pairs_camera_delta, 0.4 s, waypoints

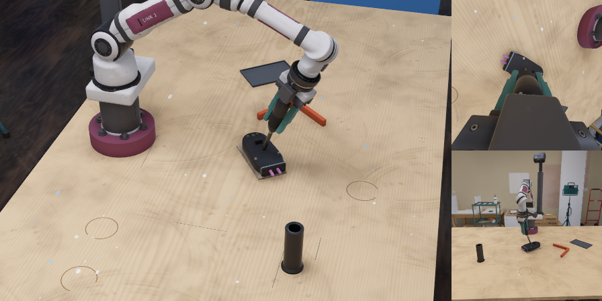R 113 -66 1741, -35 61 71, -66 -70 27, 32. Camera 1160, -1 -80 -60

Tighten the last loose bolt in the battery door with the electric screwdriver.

position x=+0 y=-14 z=-50 rotation rx=-2.4 ry=-3.7 rz=-5.6 grip=-32
